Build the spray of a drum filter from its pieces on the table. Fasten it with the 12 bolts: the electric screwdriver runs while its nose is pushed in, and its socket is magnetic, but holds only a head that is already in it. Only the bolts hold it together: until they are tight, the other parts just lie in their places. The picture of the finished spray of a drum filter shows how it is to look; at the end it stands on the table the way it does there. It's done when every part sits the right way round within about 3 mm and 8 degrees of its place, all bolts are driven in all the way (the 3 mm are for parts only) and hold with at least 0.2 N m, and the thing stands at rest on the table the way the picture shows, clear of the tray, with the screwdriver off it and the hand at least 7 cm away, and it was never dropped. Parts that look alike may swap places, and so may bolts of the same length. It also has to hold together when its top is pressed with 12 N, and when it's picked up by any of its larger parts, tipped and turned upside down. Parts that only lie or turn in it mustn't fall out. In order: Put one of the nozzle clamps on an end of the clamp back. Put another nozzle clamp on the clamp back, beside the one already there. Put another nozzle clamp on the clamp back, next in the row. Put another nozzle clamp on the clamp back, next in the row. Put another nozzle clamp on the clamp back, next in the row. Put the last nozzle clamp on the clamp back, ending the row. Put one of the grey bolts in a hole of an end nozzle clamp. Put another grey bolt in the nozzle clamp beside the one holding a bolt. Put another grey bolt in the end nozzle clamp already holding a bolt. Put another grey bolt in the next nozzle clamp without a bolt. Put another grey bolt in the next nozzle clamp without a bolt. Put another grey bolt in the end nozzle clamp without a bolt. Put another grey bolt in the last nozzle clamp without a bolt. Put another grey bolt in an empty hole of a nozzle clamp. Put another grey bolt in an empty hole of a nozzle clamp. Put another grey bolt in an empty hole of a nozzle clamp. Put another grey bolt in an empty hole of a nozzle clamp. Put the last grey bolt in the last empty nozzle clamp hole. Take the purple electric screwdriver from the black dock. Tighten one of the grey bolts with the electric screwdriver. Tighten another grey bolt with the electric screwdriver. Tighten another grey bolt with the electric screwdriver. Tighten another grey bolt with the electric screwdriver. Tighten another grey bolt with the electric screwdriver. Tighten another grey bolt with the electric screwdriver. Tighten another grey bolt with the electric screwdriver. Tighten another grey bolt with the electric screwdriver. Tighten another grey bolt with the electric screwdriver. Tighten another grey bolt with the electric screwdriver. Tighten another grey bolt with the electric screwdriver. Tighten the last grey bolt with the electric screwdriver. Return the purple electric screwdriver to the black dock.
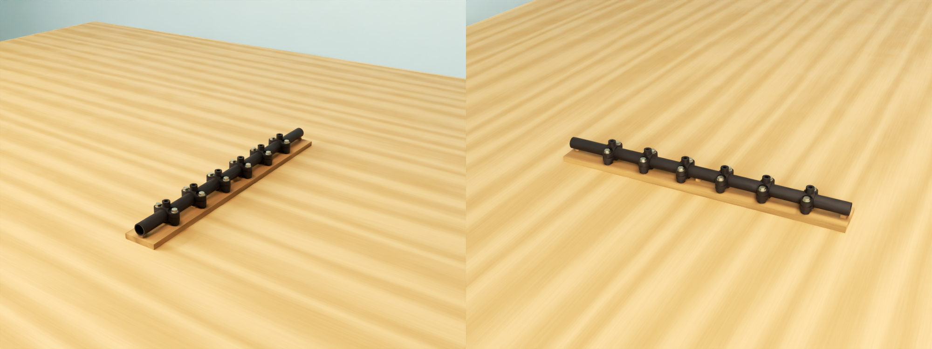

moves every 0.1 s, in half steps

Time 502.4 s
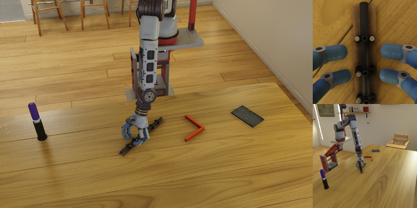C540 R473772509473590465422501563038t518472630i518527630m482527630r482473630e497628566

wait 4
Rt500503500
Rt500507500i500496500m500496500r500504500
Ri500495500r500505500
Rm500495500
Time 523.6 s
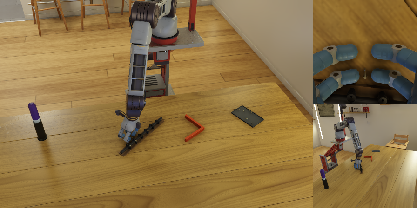C540 R467778524482598510550500586014t518485631i518515630m482516630r482485630e490636565

R498502500
Rt500504500i500495500m500495500r500505500
Rt500503500i500495500m500495500r500505500
Rt500503500i500495500
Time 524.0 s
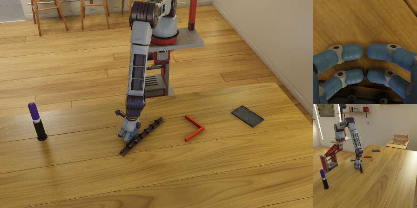C540 R467778524482598510550500586002t518491631i518509631m482510630r482491630e490636565

Rt500504500i500495500m500496501r500505501
Rt500502500i500499500m500498500r500502500
Rt500501498i500497498m500497498r500502498
Rt500501498i500496497m500496497r500504497
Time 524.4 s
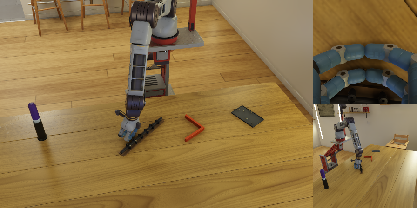C540 R466778524482598510550500586000t518493631i518507631m482507631r482493630e489636565

R500500500t500501498m500496497
Rt500502498i500496497
R500498500i500495497m500495497r500505497
Rt500503498i500495497m500494497r500506497
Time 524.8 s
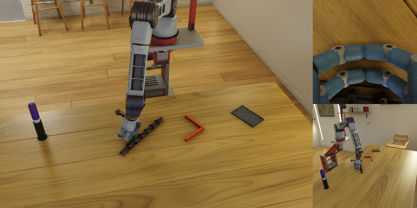C540 R466778524482598510550500586000t518493630i518506629m482507630r482493630e490636565

Ri500494497m500493496r500507496
Rt500504498
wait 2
R498500502t500503498
R490500512
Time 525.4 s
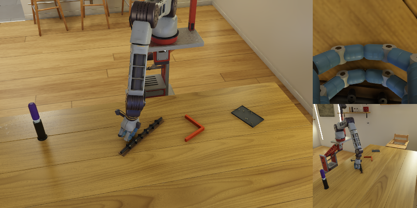C540 R466778524482598510550500587000t518493629i518505629m482507630r482493630e489635565

R482500522
R477500528
R478500526
R478500526
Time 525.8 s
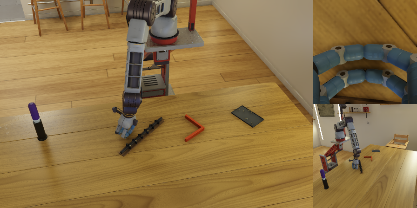C540 R462778529482598510550500587000t518493629i518505629m482507630r482493630e486634566

R478500524
R478500526
R478500524
R478500526
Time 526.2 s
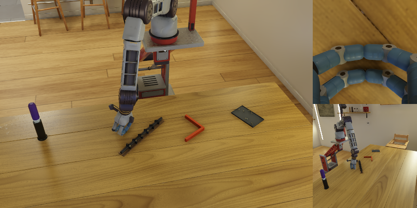C540 R457778534482598510550500586000t518493629i518505629m482507630r482493630e483632568

R478500526
R478500524
R480500522
R488500514
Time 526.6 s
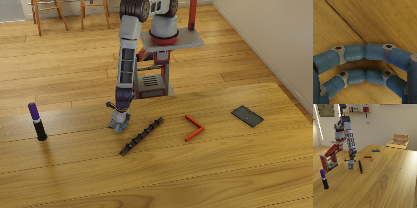C540 R453778539482598510550500586000t518493629i518505629m482507630r482493630e479631570

hold
hold
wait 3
Rt500502499i500497498m500495497r500505497
Rt500499500i500501500m500500499r500500499
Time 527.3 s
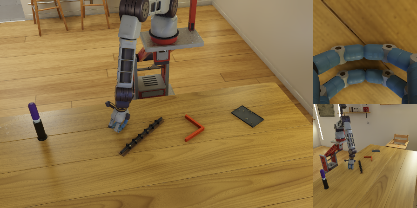C540 R453778539482598510550500586000t518493630i518505629m482507630r482493630e479630570

Rt500497501i500504501m500502500r500497500
Ri500504501m500503501r500497501
Rr500497501
Rt500498501i500503501m500502501
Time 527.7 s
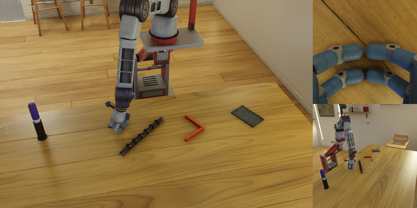C540 R453778539482598510550500586004t518490631i518510631m482510631r482490631e479630570

Rt500497500i500503500m500503500r500497500
Rt500498500r500498500
hold
Rt500499500i500501500r500499500
Rt500498500i500502500m500502500r500498500
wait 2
Rt500499500i500501500m500501500r500499500
Rt500496500i500505500m500504500r500495500
Rt500495500i500505500m500505500r500495500
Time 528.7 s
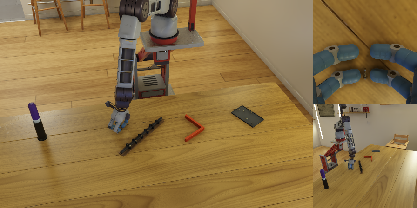C540 R453778539482598510550500586013t518485631i518515631m482515631r482485631e479630570

hold
Ri500502500r500498500
hold
R500498500
R500492500t500496500i500504500m500504500r500496500
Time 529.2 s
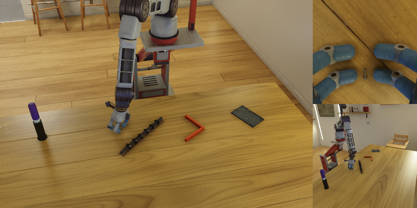C540 R453778539482598510550500586021t518481631i518519631m482519631r482481631e479630570

R498484502t500495500i500505500m500505500r500495500
R492476504
R488472506
R490480506
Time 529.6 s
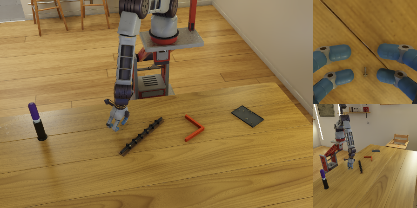C540 R452773539482598510550501587030t518476631i518523631m482523631r482477631e478627571

hold
hold
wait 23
R500496500t500505500i500496500m500496500r500504500
R500490498t500507500i500495500m500495500r500505500
